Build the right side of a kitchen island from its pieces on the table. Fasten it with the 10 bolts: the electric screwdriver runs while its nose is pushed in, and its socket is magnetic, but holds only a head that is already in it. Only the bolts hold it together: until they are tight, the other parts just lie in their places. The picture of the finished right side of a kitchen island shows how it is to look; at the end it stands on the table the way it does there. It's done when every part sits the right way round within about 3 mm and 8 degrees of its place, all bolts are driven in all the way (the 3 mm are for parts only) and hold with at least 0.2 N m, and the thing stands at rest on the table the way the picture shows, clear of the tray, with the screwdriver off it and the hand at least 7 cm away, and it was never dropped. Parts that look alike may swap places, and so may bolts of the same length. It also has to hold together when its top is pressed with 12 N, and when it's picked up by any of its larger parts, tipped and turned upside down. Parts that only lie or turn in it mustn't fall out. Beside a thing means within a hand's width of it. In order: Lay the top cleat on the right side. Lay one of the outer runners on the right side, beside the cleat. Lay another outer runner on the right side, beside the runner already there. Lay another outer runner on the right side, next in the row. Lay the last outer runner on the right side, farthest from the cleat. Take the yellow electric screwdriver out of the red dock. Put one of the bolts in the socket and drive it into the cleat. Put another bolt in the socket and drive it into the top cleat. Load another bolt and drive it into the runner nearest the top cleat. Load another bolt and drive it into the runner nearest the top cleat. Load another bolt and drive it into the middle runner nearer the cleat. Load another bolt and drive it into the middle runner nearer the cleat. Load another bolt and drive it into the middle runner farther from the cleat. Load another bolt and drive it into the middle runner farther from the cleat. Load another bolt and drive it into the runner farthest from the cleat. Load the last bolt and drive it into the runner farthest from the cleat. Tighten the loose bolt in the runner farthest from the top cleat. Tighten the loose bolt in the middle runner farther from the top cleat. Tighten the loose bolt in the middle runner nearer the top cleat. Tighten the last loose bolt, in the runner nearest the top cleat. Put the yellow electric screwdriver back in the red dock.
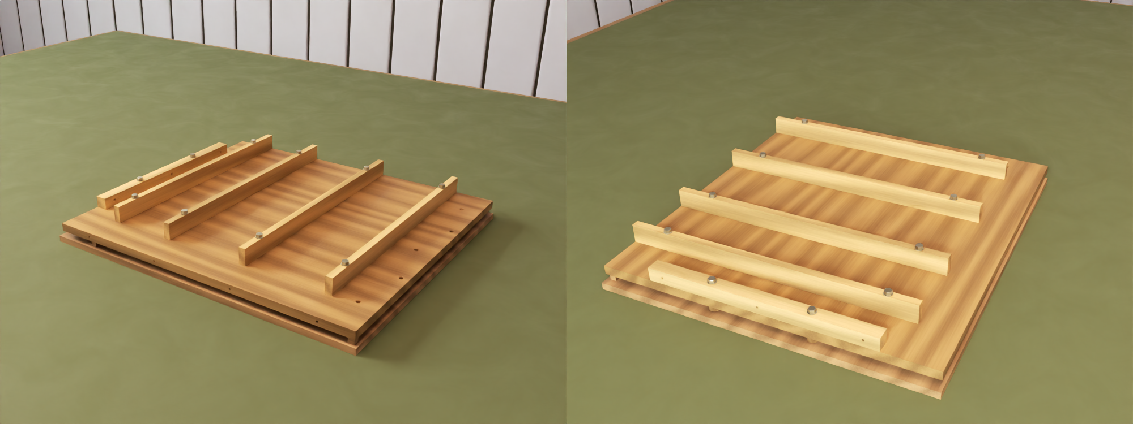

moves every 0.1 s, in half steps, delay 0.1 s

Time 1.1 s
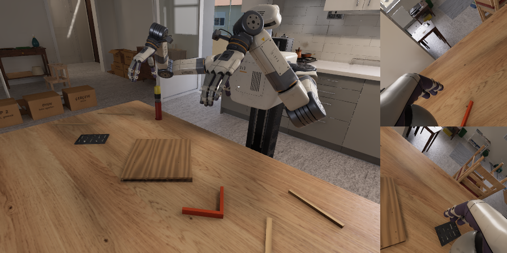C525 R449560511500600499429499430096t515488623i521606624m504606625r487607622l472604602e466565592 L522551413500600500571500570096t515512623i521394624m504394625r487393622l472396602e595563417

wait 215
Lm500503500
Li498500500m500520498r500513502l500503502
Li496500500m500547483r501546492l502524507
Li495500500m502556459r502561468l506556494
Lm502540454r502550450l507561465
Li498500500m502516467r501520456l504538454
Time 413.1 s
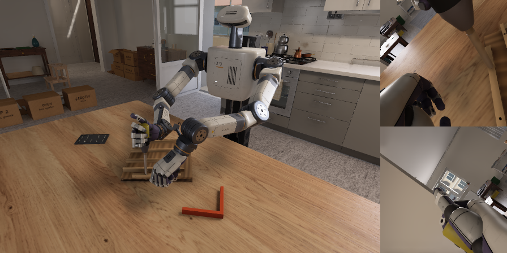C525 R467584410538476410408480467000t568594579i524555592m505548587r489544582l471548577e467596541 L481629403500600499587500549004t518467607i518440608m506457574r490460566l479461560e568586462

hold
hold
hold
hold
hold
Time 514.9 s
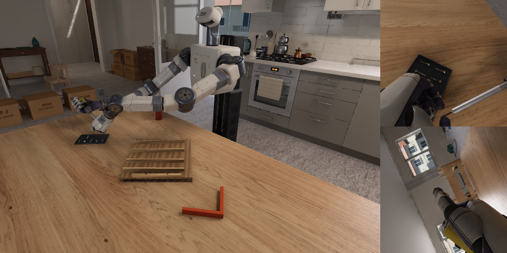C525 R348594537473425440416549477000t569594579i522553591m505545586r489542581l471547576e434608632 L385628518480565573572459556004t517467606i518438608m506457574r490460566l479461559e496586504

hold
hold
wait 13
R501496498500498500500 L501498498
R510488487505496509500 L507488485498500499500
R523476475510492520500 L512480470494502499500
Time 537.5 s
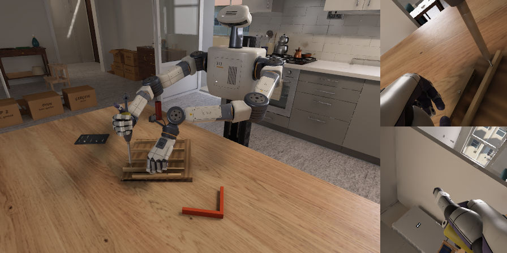C525 R455577424577475441436478426000t568594579i522553591m505545586r489542581l471547576e452581547 L472630423500600500551500586003t518466607i518440608m506456574r490460566l479461559e567577459

hold
hold
hold
hold
R500498500
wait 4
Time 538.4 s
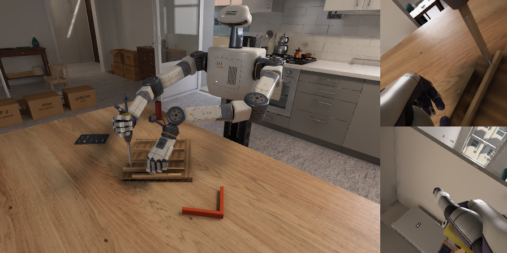C525 R455578424577475441436478426000t568594579i522553591m505545586r489542581l471547576e452582547 L472630423500600500551500586003t518466607i518440608m506456574r490460566l479461559e567577459

R500502500
R500504500
R500508500
R502506501
R502506501
R502504501
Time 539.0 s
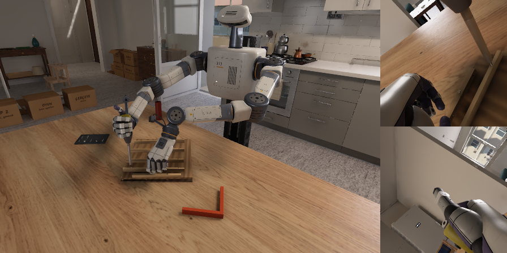C525 R455579424577475441436478426000t568594579i522553591m505545586r489542581l471547576e452582547 L472630423500600500551500586003t518466607i518440608m506456574r490460566l479461559e567577459

R500506500
R500506500
R502506501
R502504501
R502504501
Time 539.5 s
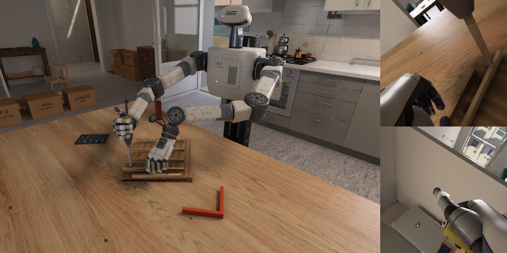C525 R455581424577475441437478426000t568594579i522553591m505545586r489542581l471547576e453583546 L472630423500600500551500586003t518466607i518440608m506456574r490460566l479461559e567577459

hold
hold
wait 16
R498500499
hold
R497500501
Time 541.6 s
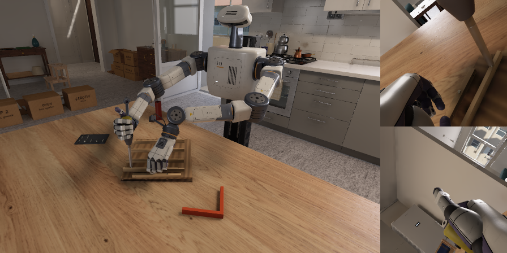C525 R455581424577475441437478426000t568594579i522553591m505545586r489542581l471547576e453583546 L472630423500600500551500586003t518466607i518440608m506456574r490460566l479461559e567577459

R498498504
R497498503
R496498498
R498498495
hold
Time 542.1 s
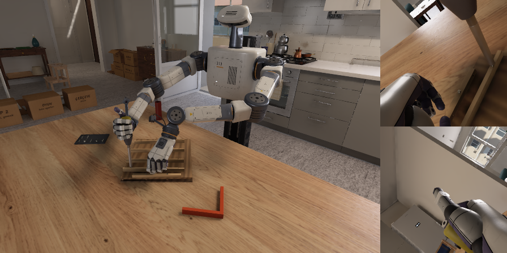C525 R455581424577475441437478426000t568594579i522553591m505545586r489542581l471547576e453583546 L472630423500600500551500586003t518466607i518440608m506456574r490460566l479461559e567577459

R502498496
R503498499
R506498501
hold
R505498504
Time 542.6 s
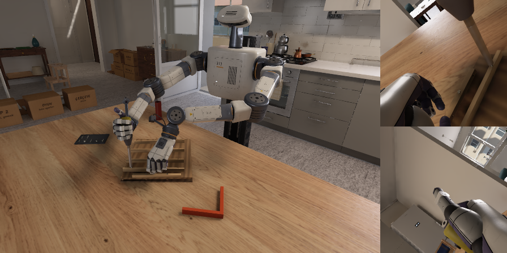C525 R455581424577475441436478426000t568594579i522553591m505545586r489542581l471547576e453583546 L472630423500600500551500586003t518466607i518440608m506456574r490460566l479461559e567577459

R502498505
R499498506
R497498503
R496498500
R495498497
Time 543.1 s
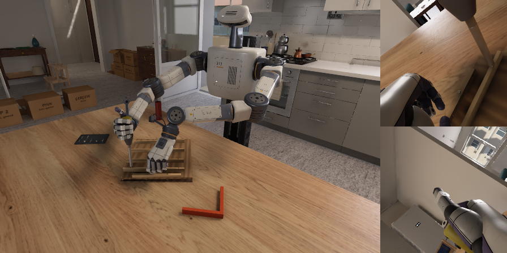C525 R455581425577475442437478426000t568594579i522552591m505545586r489542581l471547576e453583547 L472630423500600500551500586003t518466607i518440608m506456574r490460566l479461559e567577459

R495498496
R498498495
R503498495
R506498496
R509500500
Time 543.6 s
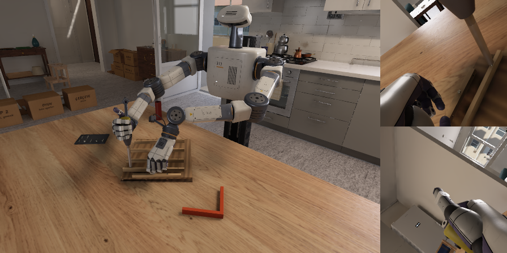C525 R455581424577475441436478426000t568594579i522552591m505545586r489542581l471547576e454583545 L472630423500600500551500586003t518466607i518440608m506456574r490460566l479461559e567577459

R508500502
R504500506
R501500507
R497500507
hold
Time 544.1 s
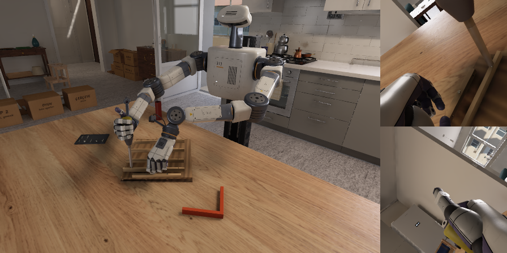C525 R456581424577475441437478426000t568594579i522552590m505545586r489542581l471547576e453583547 L472630423500600500551500586003t518466607i518440608m506456574r490460566l479461559e567577459

R496500500
R497500497
hold
hold
hold
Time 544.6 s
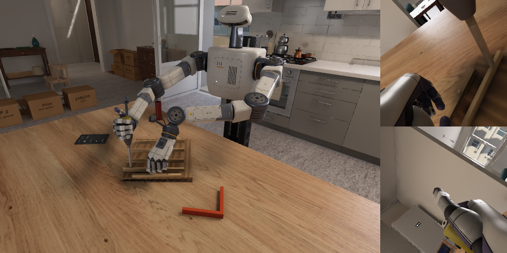C525 R455581424577475442437478426000t568594579i522552590m505545586r489542581l471547576e453583546 L472630423500600500551500586003t518466607i518440608m506456574r490460566l479461559e567577459

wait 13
R501500498
R501502498
R503504499
R503508499
R503510497
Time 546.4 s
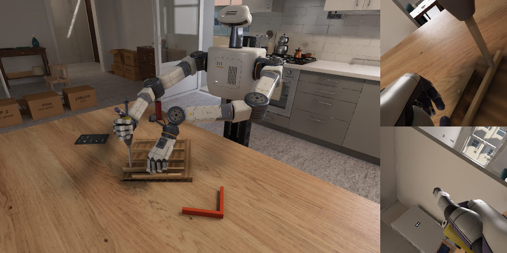C525 R455581424577475441437478426000t568594579i522552590m505545586r489542581l471547576e453583546 L472630423500600500551500586003t518466607i518440608m506456574r490460566l479461559e567577459

R503510497
R503510497
hold
hold
hold
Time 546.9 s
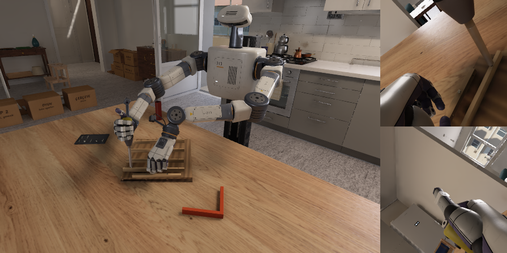C525 R456582424577476441437477426000t568594579i522552590m505545586r489542581l471547576e454583545 L472630423500600500551500586003t518466607i518440608m506456574r490460566l479461559e567577459

hold
hold
hold
hold
hold
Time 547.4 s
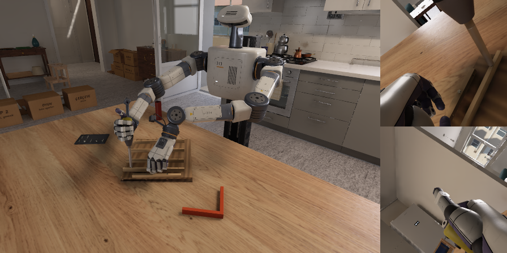C525 R456582424577477441437477426000t568594579i522552590m505545586r489542581l471547576e454583545 L472630423500600500551500586003t518466607i518440608m506456574r490460566l479461559e567577459

hold
hold
R500508500
hold
hold
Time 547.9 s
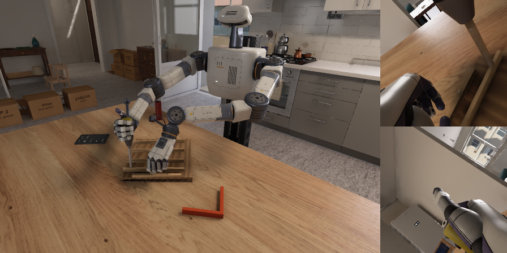C525 R456582424577476441437477426000t568594579i522552590m505545586r489542581l471547576e454583546 L472630423500600500551500586003t518466607i518440608m506456574r490460566l479461559e567577459

R500508500
hold
hold
hold
hold
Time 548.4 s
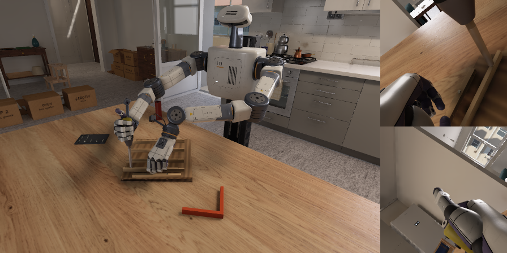C525 R456582424577476441437477426000t568594579i522552590m505545586r489542581l471547576e454583546 L472630423500600500551500586003t518466607i518440608m506456574r490460566l479461559e567577459

hold
hold
hold
hold
hold
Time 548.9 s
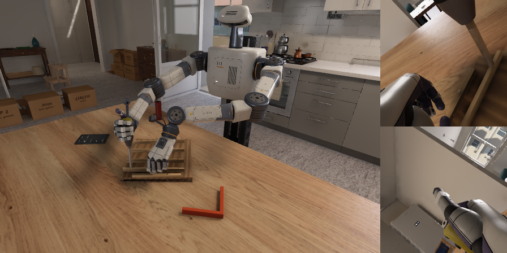C525 R456582424577476441437477426000t568594579i522552590m505545586r489542581l471547576e454583546 L472630423500600500551500586003t518466607i518440608m506456574r490460566l479461559e567577459

hold
hold
hold
hold
hold
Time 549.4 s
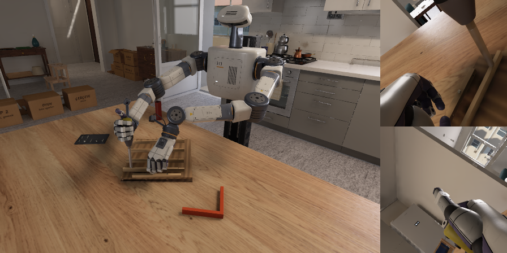C525 R456582424577476441437477426000t568594579i522552590m505545586r489542581l471547576e454583546 L472630423500600500551500586003t518466607i518440608m506456574r490460566l479461559e567577459

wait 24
L504500506
R500504500 L516500523
R502502501 L530498540
R506502501499500502500 L541496554
R517506501500500509500i500497495 L543494560e549506481
R535512501499500522500 L538496551
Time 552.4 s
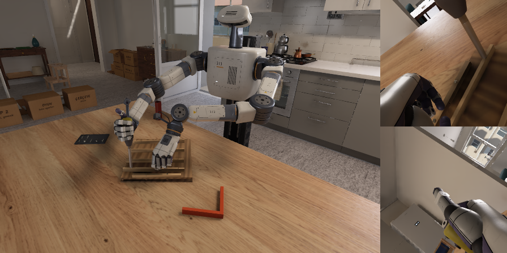C525 R456582424578477441437476426000t568594579i522552590m505545585r489542581l471547576e453583546 L478629431499600500551501586003t518466607i518440608m506456574r490460566l479461559e576579456

R550518501499500530500 L525496536
R559526501499500535500 L512498517
R559530501500500538500
R556532502499500535500
R547530502498500532500
